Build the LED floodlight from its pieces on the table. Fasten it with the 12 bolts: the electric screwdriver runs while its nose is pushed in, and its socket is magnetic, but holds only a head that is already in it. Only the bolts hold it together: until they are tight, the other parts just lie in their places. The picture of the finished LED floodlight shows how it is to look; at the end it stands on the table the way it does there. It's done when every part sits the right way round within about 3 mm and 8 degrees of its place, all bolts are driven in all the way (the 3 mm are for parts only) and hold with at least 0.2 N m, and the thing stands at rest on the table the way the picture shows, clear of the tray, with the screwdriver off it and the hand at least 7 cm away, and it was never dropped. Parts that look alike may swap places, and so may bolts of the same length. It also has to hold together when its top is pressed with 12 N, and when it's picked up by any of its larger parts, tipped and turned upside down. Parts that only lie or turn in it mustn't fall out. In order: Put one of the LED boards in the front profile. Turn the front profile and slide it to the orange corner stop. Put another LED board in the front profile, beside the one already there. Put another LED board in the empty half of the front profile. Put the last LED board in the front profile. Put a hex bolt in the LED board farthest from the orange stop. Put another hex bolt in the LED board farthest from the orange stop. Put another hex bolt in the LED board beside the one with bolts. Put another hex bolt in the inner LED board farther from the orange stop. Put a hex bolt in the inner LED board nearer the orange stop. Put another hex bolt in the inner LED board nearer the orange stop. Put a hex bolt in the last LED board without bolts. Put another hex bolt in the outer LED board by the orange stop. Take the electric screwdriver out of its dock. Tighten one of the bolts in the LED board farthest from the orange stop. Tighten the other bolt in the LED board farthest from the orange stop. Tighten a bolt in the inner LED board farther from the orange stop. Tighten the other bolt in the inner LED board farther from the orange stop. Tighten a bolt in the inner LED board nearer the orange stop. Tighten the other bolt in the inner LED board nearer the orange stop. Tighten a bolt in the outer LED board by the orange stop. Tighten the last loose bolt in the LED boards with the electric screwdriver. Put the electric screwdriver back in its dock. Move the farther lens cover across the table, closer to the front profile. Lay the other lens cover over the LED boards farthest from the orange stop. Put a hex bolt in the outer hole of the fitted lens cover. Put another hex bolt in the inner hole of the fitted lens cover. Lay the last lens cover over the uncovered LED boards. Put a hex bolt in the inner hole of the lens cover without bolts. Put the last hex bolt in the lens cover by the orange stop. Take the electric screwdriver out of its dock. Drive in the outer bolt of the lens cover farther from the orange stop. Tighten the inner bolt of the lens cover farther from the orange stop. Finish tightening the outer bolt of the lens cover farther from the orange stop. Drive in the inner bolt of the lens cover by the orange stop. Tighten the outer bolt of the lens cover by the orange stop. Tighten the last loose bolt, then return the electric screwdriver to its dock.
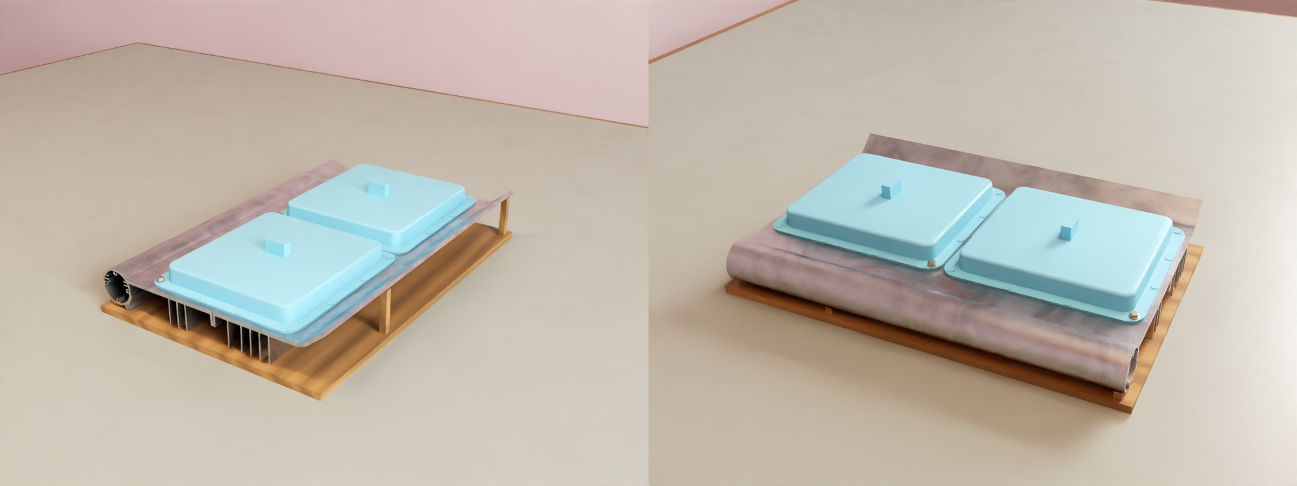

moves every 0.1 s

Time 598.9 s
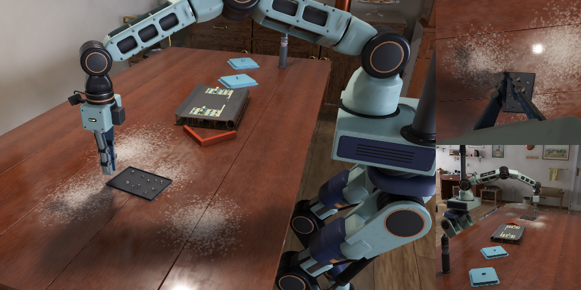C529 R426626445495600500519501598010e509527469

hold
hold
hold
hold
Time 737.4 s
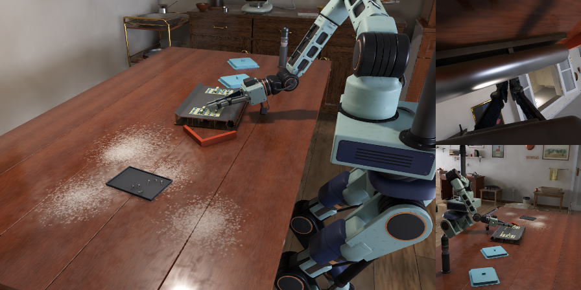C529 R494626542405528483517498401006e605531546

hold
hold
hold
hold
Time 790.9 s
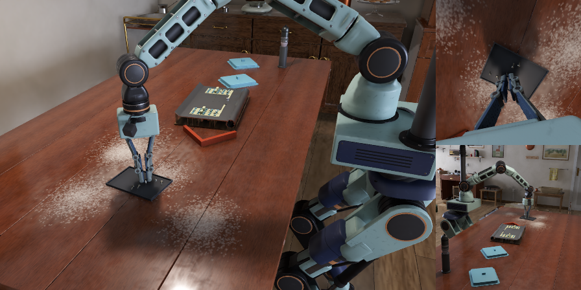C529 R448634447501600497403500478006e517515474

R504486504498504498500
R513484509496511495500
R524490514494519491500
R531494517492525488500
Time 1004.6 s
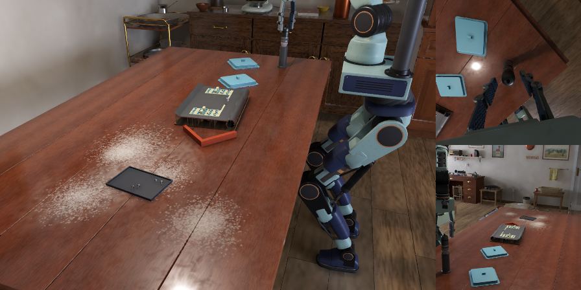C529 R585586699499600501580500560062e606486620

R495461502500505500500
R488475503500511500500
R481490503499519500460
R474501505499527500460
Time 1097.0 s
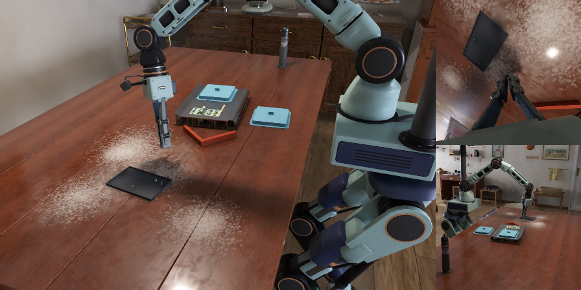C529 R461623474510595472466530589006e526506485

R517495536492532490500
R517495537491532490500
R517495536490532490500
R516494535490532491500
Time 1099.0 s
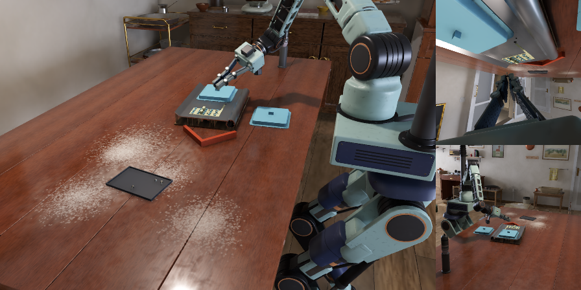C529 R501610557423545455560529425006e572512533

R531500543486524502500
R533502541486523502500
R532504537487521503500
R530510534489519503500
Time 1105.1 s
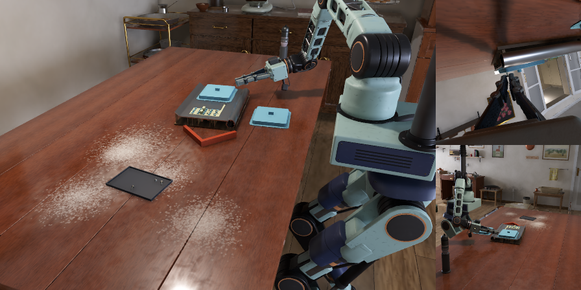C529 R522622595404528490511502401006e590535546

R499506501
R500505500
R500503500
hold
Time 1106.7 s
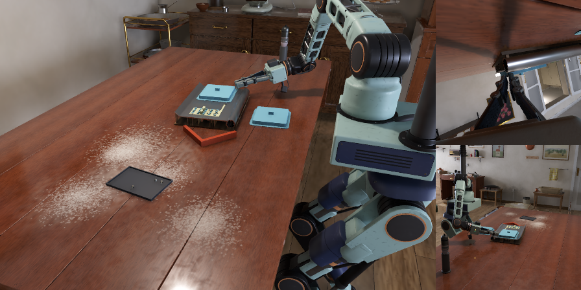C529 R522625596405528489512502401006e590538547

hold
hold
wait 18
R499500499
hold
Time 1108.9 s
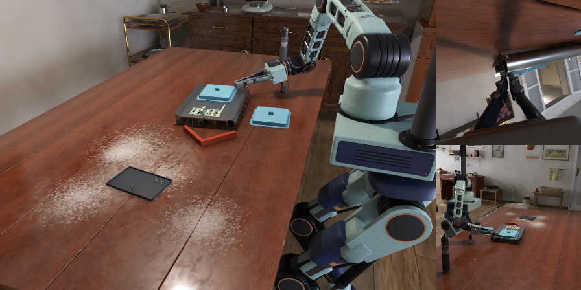C529 R522625595405528489512502401006e590537547

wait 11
R501500500
hold
hold
hold
hold
hold
hold
hold
hold
hold
R500500501500499500500
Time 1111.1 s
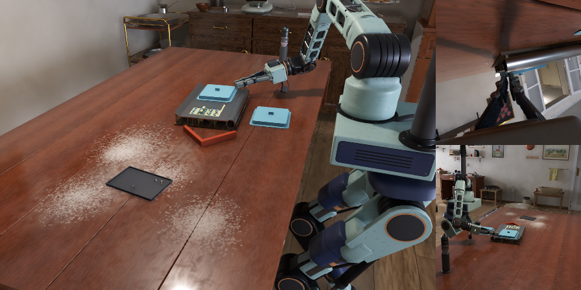C529 R522625595405528489512502401006e590537547

hold
R500501500500498500500
hold
hold
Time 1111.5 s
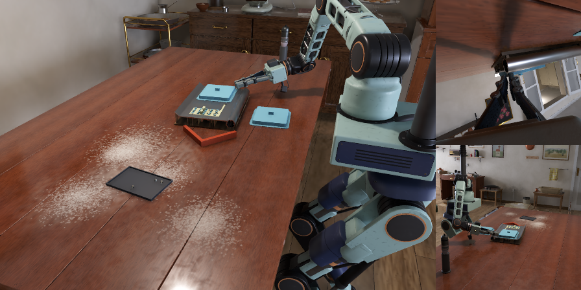C529 R522625595405528487514502401006e589539547

hold
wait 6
R500499500500501500500
R500499500500502500500
hold
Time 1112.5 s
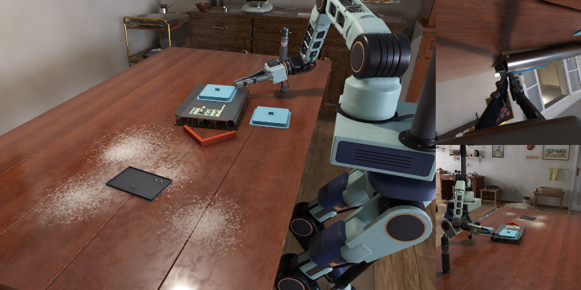C529 R522625595405528489513502401006e590538547

hold
hold
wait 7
R499500500
hold
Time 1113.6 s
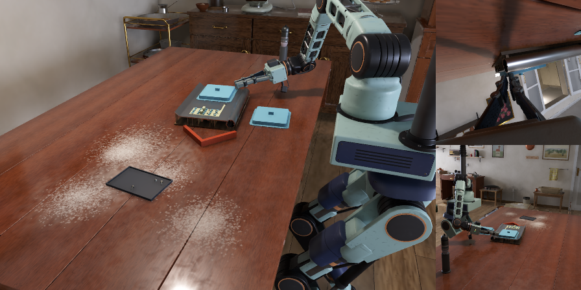C529 R522625595405528489512502401006e590538547

hold
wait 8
R500502500
R500504500
R500504500
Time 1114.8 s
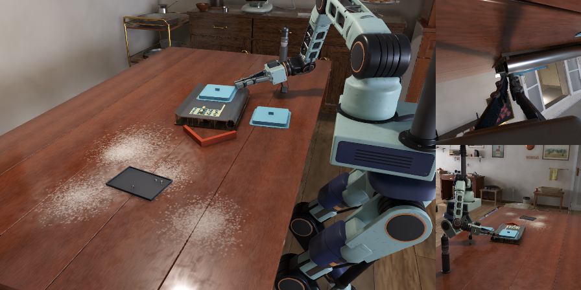C529 R522625595405528489512502401006e589538547

R500503500
hold
hold
hold
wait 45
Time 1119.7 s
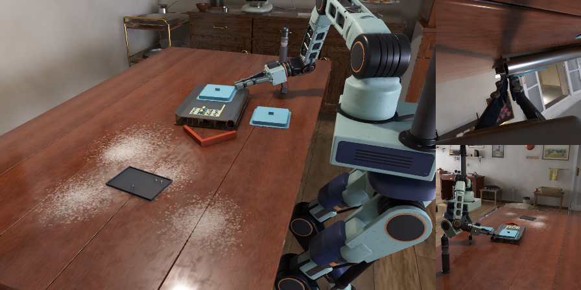C529 R522626595405528489512502401006e589539547

R500500500500501500515
R500500500500501500504
hold
hold
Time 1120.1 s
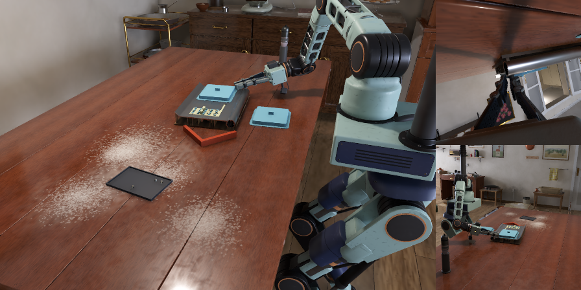C529 R522626595405528490511502401009e590539547

hold
hold
R501497499500499500500
R503488498
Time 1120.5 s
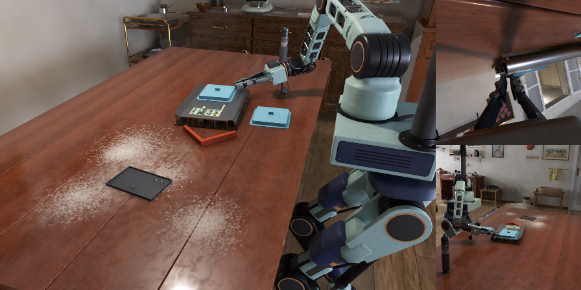C529 R522625595405528489512502401010e590538547

R499480493502496499500
R484477482506490497500
R469479472510485497500
R464484466511482497500
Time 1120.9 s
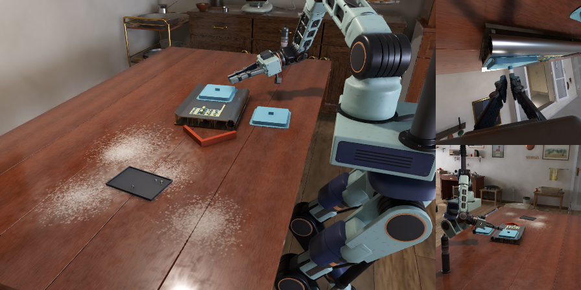C529 R513616586409534477529512405010e584529544

R465490464512481497500
R466493462512480498500
R468495460513479499500
R469497460513478499500
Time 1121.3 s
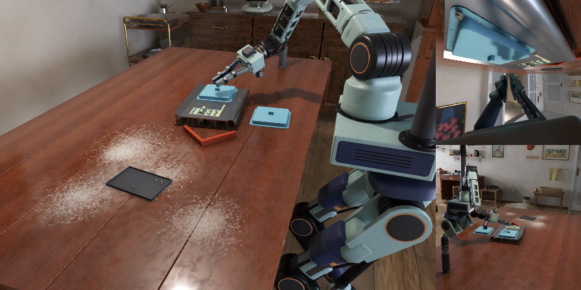C529 R498613570420543458556528422010e573523539

R470498459513478500500
R471499457514477501500
R474500456515476501500
R474501456515475502500
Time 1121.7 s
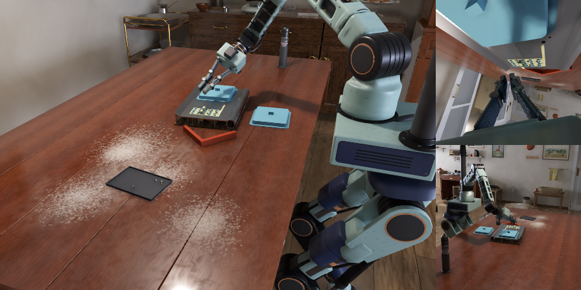C529 R486613551438554443578542454010e561519533

R475501455514474503500
R477501455515473503500
R479501453515471504500
R480502452515470505500
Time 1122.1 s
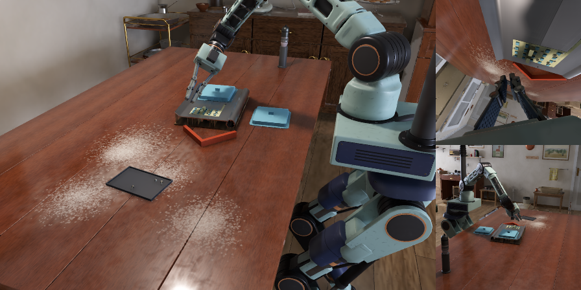C529 R475614531461565435586551500010e548516525

R481502453515469506500
R482501453515468507500e473493470
R483501454514468508500
R484503454514468509500
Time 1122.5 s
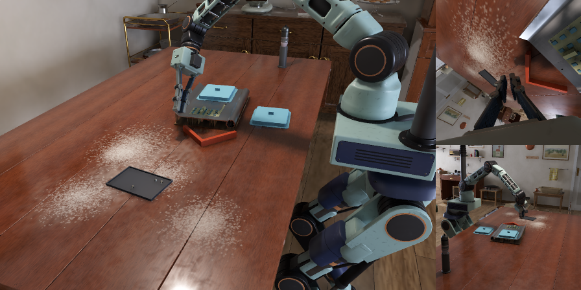C529 R467615511485577438567554551010e537513513

R485504456513468509500
R486503457512468509500
R486502458512467509500
R486501459511467509500
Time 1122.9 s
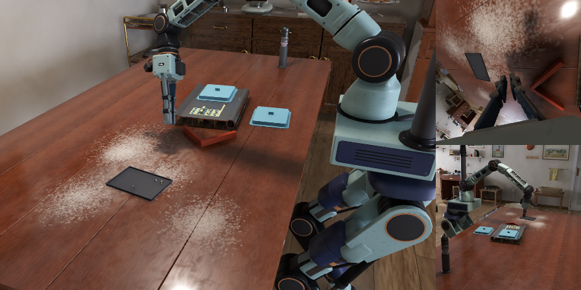C529 R461616495501586449532549582010e529510500

R485501457511467510500
R486502456510467510500
R486501455509467510500
R486501456509467510500
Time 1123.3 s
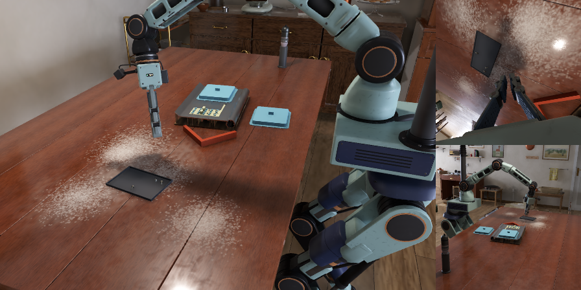C529 R454617476510593466479535591010e523509486

R486502457509467511500
R486503456508467511500
R486504454508467510500
R486504454508467510500
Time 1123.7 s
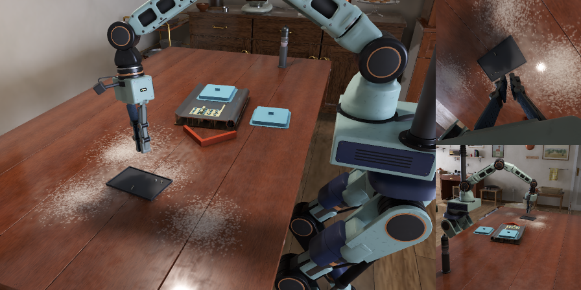C529 R446618455507599486428515567010e519509472

R487505452507468510500
R489510455506472509500
R491515461505477508500
R495517476503486505500
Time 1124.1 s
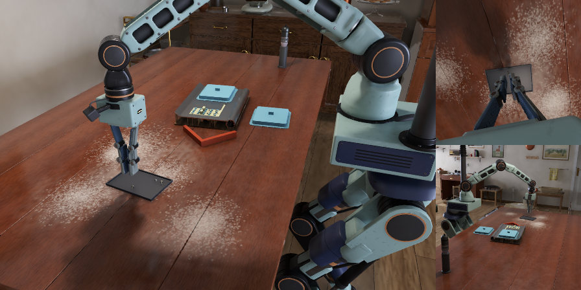C529 R441622438500600495407501538010e517511460

R498514489501493503500
R500508497
R500503499500500500500
R500500500
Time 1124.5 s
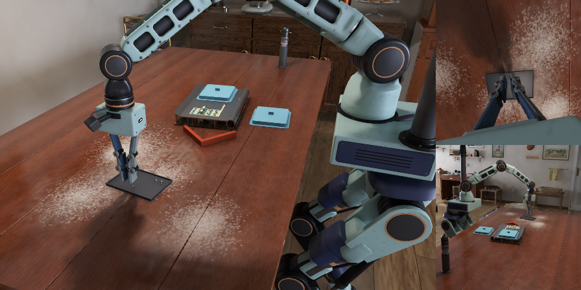C529 R440626435498600497405499532010e516513458

hold
hold
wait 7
R501501502
R501503503
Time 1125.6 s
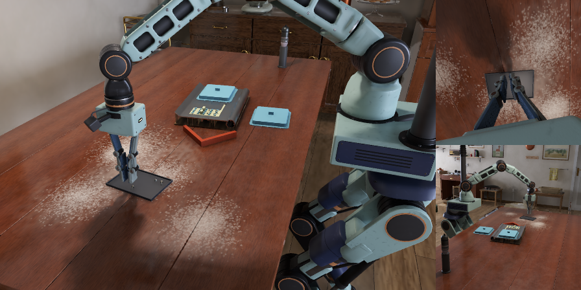C529 R440626435498600497405499532010e516513458

R501503504
R501504504
R501503504
R501503504
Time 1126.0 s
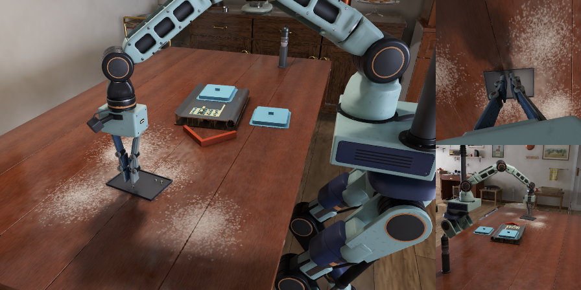C529 R441628437498600497405499532010e516513459

R501503504
R501504504
R502504503
R502504503
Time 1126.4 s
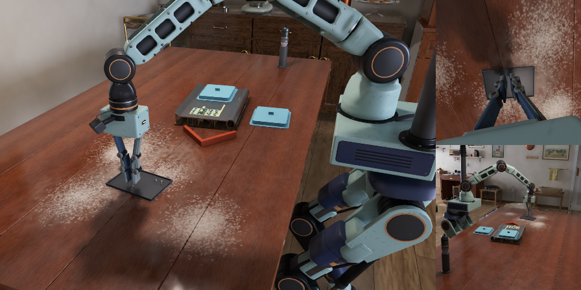C529 R442629439498600497405499532010e516513460

R501503504
R501504504
R501505503
R501505502500500499500
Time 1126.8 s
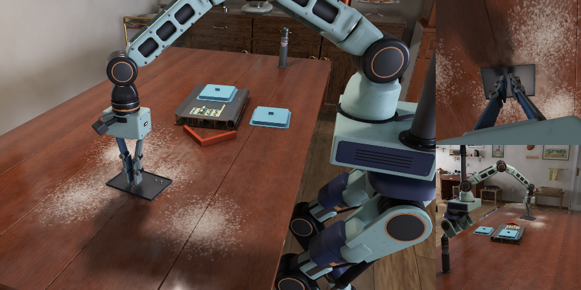C529 R442631440498600497405499532010e516513460

R500504501
R500505500
R500505500
R500506500
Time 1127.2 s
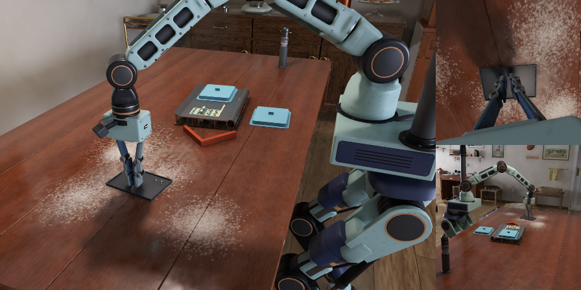C529 R442633441499600497405500532010e515515461

R500505500
R499505500
R500500500
hold
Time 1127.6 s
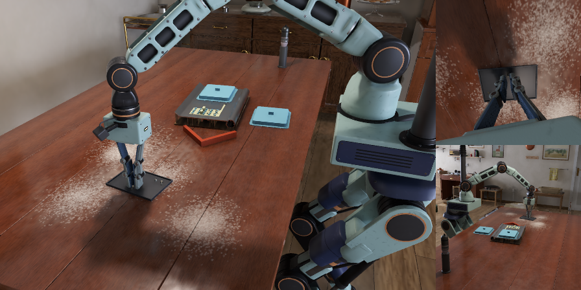C529 R442634440499600497405500532010e514515460

hold
hold
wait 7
R500500500500500500495
R500500500500500500495
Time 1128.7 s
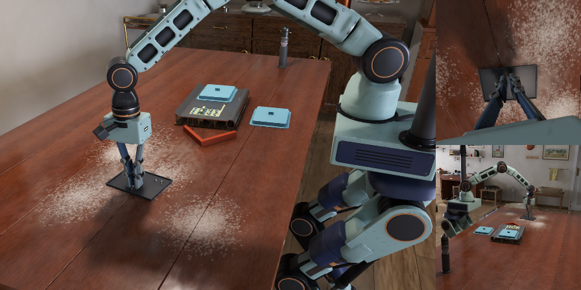C529 R442634440499600497405500532007e514515461

R500500500500500500495
hold
hold
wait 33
R500498501
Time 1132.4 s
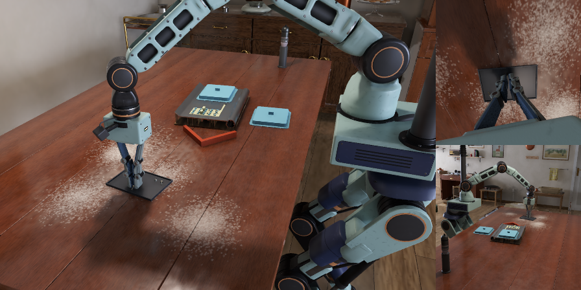C529 R442634440499600497405500532006e514515461

R500490502
R501481506501500500500
R506478521506500499500
R511479537510500497500
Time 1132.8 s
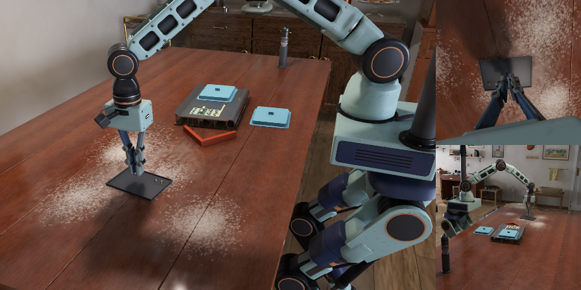C529 R444626447500600503405499532006e517511461

R514486545512500496500
R514492549514501496500
R515497550514501496500
R516499550514500496500
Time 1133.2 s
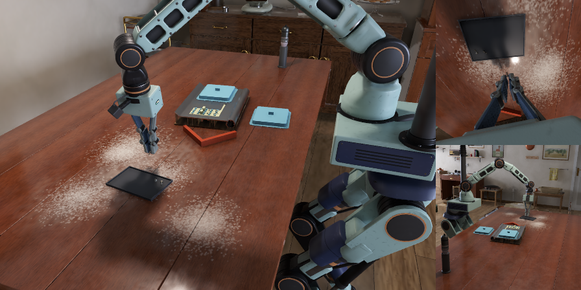C529 R450623465505598519405499533006e520506461

R517498552514500495500
R516495550514500495500
R516494548514500496500
R518494548515500496500
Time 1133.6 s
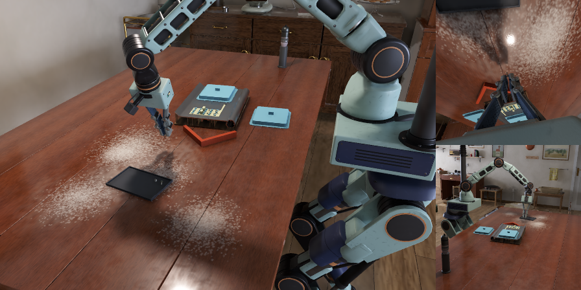C529 R459621490513590541405499532006e521505461

R518494548515499496500
R518493548514499496500
R517490548514500496500
R517488548514500496500
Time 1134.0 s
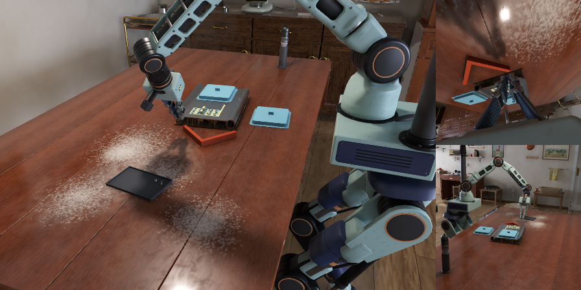C529 R467618508517581556405498531006e522504460

R517488548515499495500
R517487549515498495500
R516488547515498495500
R517487547515499495500
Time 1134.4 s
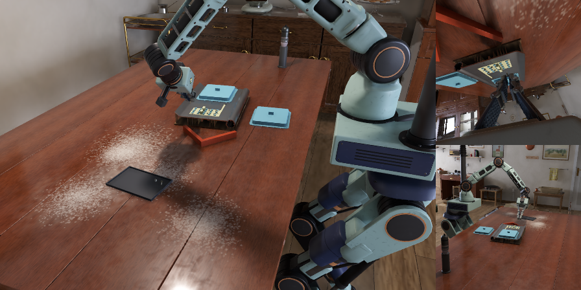C529 R476612532522563574404499529006e521506460

R518487546515499495500
R519486546516498495500
R518490546517497495500
R516496544517497495500
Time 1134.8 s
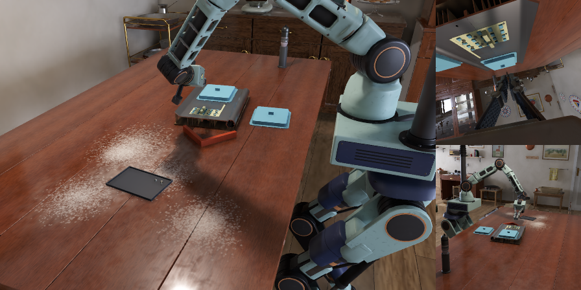C529 R485607552524542588403501526006e518510459

R513512536514498495500
R509527526511498496500
R505530515507499498500
R502524505
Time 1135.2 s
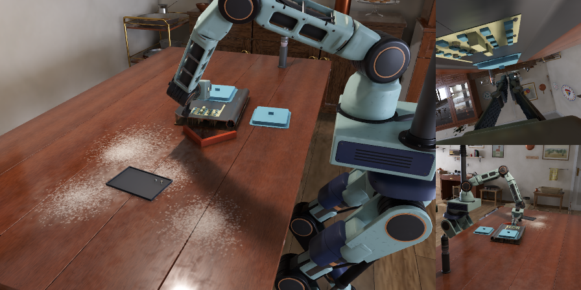C529 R488616562525528593403503525006e510525459

R501513501
hold
R500501499
hold
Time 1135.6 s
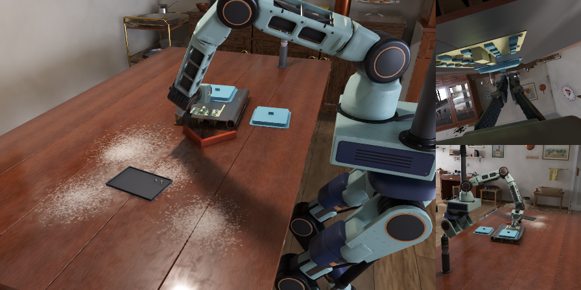C529 R489618562524528593403502525006e508528459

hold
hold
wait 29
R506501500
R513502500
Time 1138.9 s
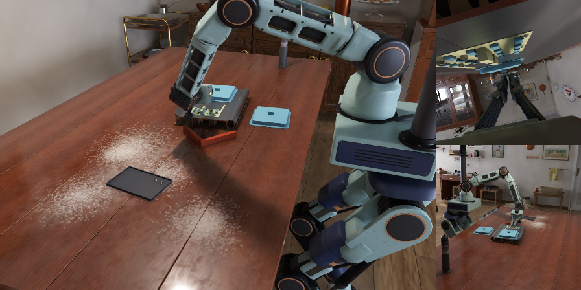C529 R490619562524529593403502525006e509528459

R518503499
R522505498501500500500
R518507498
R511508498
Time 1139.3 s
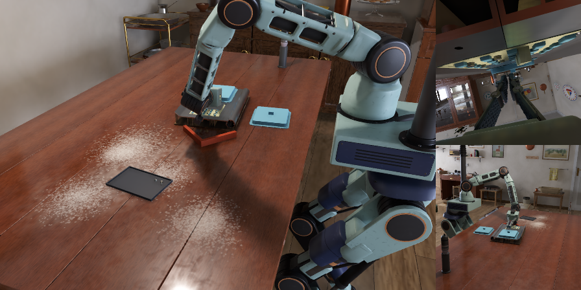C529 R498621561524528593403502524006e509528456

R506507499
R503506500
R501505500
R500504500
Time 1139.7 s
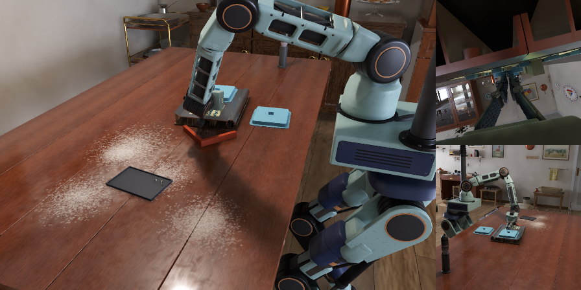C529 R499624561524528593403502525006e508530456

hold
hold
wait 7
R500501501501500500500
R499501501502501500500
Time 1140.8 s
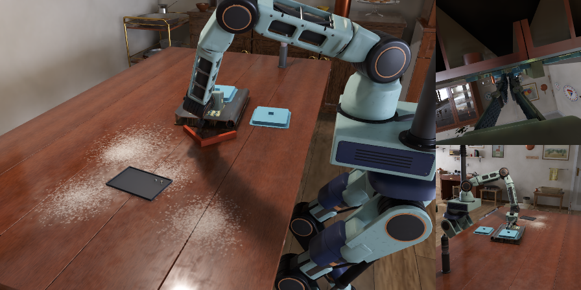C529 R499624561524528593403502525006e508531456

hold
R500501500
hold
hold
